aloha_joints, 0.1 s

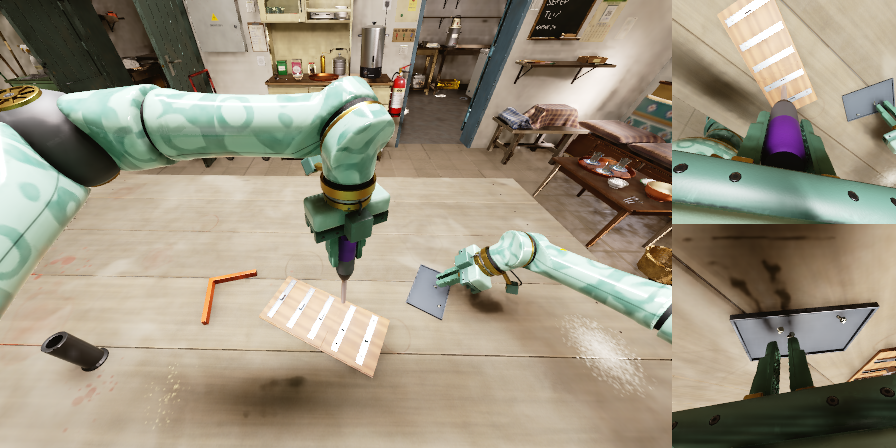R joints 62 57 -74 82 -96 61 104, 528 -288 792, 17 50 -85, -95 32 0, 11. L joints 112 13 -90 102 -112 109 -100, 408 -8 1043, -1 -1 -100, 43 -90 0, 33. Torso joints 298. Base. Camera 165 2 1339, 73 2 -68, 2 -100 0
[1.950, 0.221, -1.577, 1.787, -1.952, 1.897, -1.740, 0.30, 1.076, 0.986, -1.291, 1.439, -1.670, 1.064, 1.816, 0.10, 0.298, 0.000, 0.000, 0.000]

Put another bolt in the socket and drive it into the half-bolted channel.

[1.952, 0.221, -1.576, 1.786, -1.951, 1.898, -1.740, 0.21, 1.067, 0.988, -1.289, 1.430, -1.663, 1.059, 1.801, 0.10, 0.298, 0.000, 0.000, 0.000]
